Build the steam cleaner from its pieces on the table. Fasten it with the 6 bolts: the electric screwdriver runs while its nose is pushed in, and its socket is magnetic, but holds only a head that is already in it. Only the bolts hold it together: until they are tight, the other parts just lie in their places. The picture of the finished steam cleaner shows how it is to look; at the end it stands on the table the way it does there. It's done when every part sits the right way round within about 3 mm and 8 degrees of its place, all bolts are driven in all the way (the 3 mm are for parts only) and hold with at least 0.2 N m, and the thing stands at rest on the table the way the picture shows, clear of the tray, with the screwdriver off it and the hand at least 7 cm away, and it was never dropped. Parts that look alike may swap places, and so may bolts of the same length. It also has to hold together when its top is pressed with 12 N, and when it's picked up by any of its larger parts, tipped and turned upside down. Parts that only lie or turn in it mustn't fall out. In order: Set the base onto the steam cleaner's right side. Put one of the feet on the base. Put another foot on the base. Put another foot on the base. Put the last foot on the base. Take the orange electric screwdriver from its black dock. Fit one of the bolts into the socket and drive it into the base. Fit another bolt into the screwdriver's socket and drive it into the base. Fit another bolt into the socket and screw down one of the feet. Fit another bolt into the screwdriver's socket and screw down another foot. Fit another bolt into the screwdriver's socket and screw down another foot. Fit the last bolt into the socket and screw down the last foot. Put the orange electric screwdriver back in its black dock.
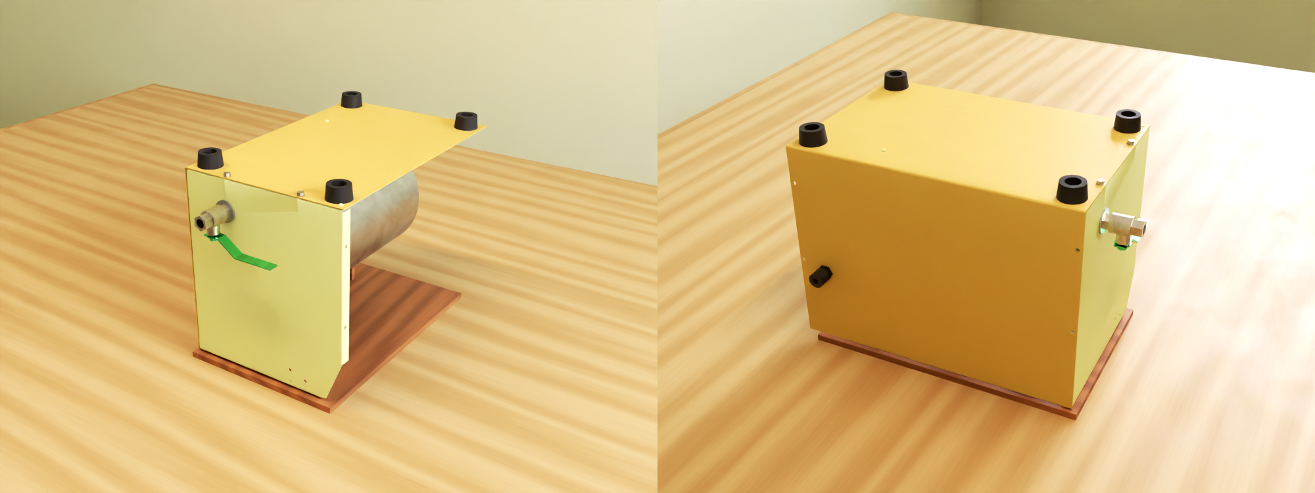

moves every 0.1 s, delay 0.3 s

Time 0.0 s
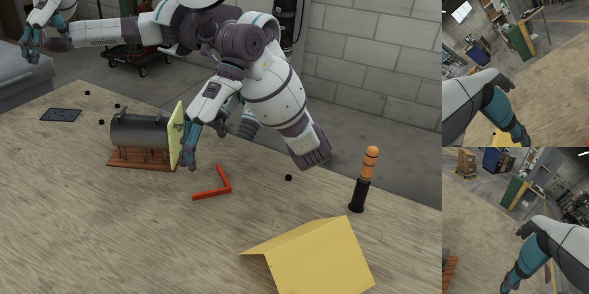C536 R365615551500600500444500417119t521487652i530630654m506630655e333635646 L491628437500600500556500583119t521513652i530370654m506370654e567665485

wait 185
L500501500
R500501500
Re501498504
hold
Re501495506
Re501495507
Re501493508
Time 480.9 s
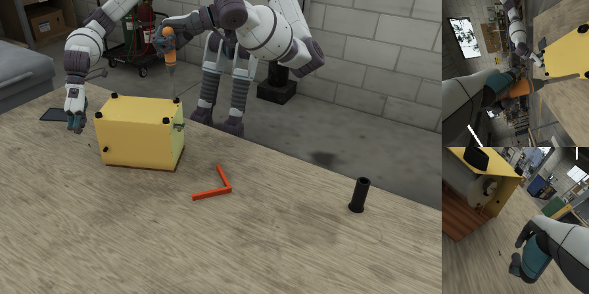C536 R371695554496600498487497401005t524540633i526577635m509555593e366641695 L453601507435545439570504429000t585383598i531461587m507460573e578633579

hold
hold
L500499501
hold
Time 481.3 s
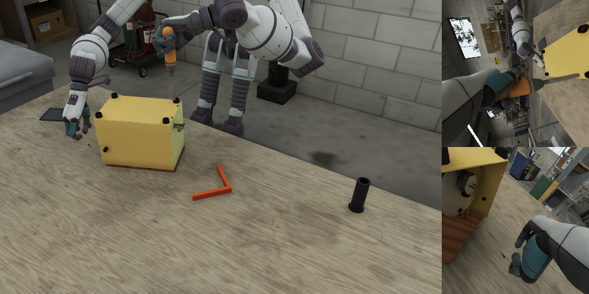C536 R371699553501600500469500405005t524540633i526577635m509555593e370645693 L453601507435545439570504429000t585383598i531461587m507460573e578633579

hold
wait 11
R502504500
R505511500
R508519500500501500500
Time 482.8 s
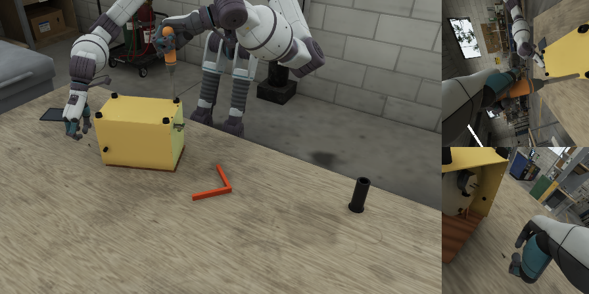C536 R371699553500600500469500405005t524540633i526577635m509555593e370645693 L453601507435545439570504429000t585383598i531461587m507460573e578633579

R510524499
R509522499499501500500
R505516500
R501509500
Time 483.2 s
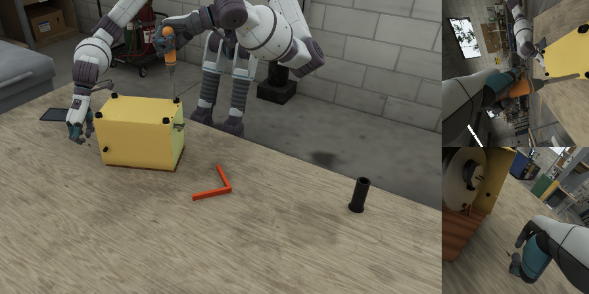C536 R374704553500600500468500405005t524540633i526577635m509555593e372647693 L453601507435545439570504429000t585383598i531461587m507460573e578633579

R500506500
R500504501
R500504501i500500501
hold
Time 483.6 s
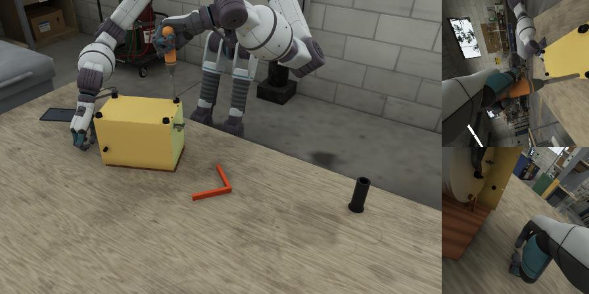C536 R375711552500600499468499405005t524540633i527576634m509555593e375650693 L453600507435545439570504429000t585383598i531461587m507460573e578633579

Ri500500502
hold
hold
Rt500500501
Ri499501502
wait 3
R500504501
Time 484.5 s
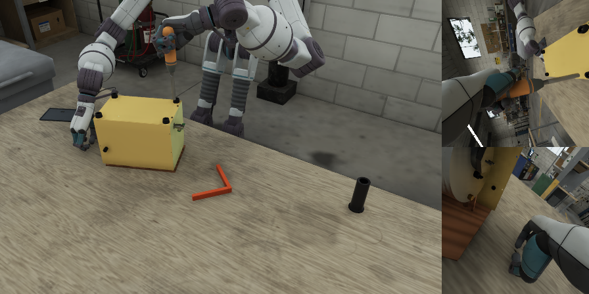C536 R375710552500600499468499405004t524540633i527576635m509555593e375650693 L453601507435545439570504429000t585383598i531461587m507460573e578633579

Rt500503500i500498501
Rt500505500i500496501
Ri500495501
Rt500504500i500495501
Rt500503500i500496501
Rt500503500i500496501
Rt500504500i500496501
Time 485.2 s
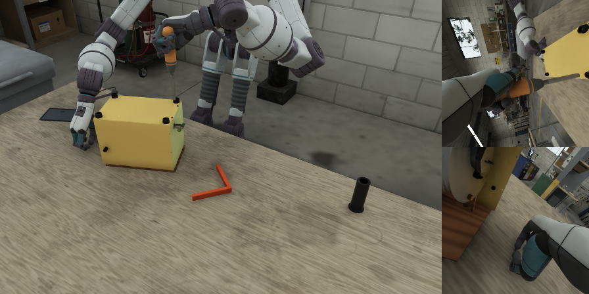C536 R375710552500600499468499405000t524545633i527572635m509555593e375650693 L453601507435545439570504429000t585383598i531461587m507460573e578633579

Rt500504500i500496501
Rt500500499i500499500
Rt501502498i501497499m500500498
Rt501503498m500499496
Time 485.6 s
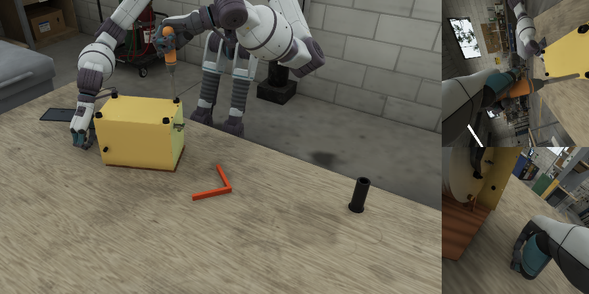C536 R375710552500600499468499405000t524549634i528567635m509555593e375650693 L453600507435545439570504429000t585383598i531461587m507460573e578633579

hold
R501502502m500500496
R501500501t500502499m500500496
R500497501
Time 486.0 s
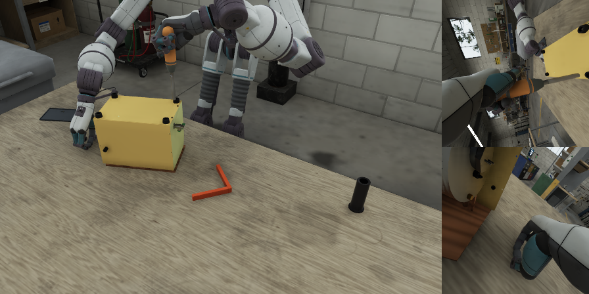C536 R375711552500600499468499405000t524550633i528566635m509554590e375650693 L453601507435545439570504429000t585383598i531461587m507460573e578633579

R499493501m500501497
R499488500i500498499m500501498
R500485500
R501487501
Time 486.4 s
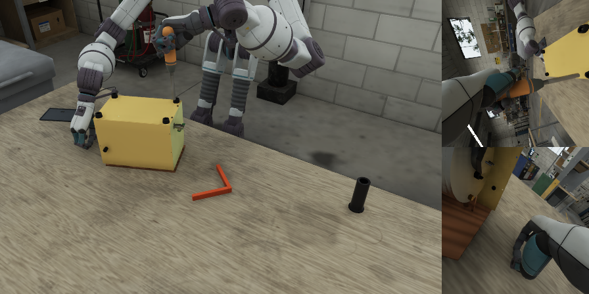C536 R375709553500600499468499405000t524550633i528565635m509554585e375650693 L453600507435545439570504429000t585383598i531461587m507460573e578633579

R500494501
hold
hold
hold
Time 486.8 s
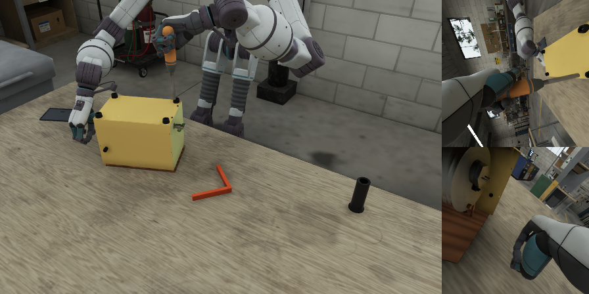C536 R375704553500600499468499405000t524549633i528565635m509555584e373648693 L453600507435545439570504429000t585383598i531461587m507460573e578633579

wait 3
R501494500500499500500e495494499
R500484501501497500500
R498476502502489500500
R496477504505477501500
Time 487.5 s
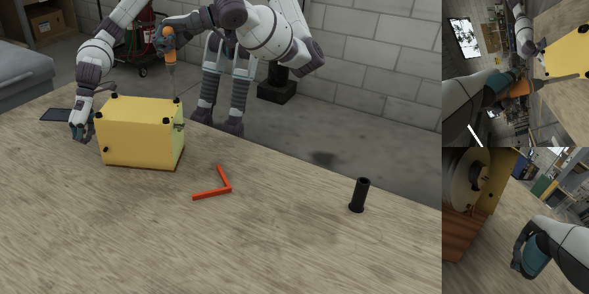C536 R375704553500600499468500405000t524549633i528565635m509555584e373648693 L453600507435545439570504429000t585383598i531461587m507460573e578633579

R494478506504469502500
R494478507501466502500
R494479508498466502500
R493479508495466502500
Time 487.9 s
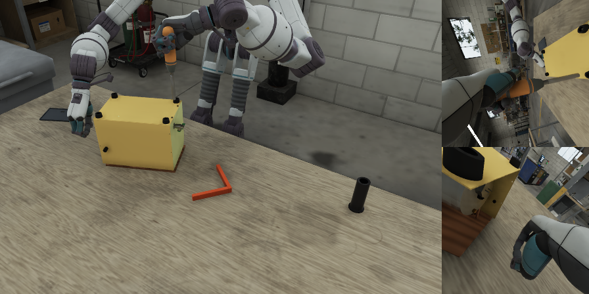C536 R375696554498600503485503401000t524549633i528565635m509555584e367641692 L453600507435545439570504429000t585383598i531461587m507460573e578633579

R493480509491467502500
R492481510488469502500
R492481510485470502500
R492481510482472503500
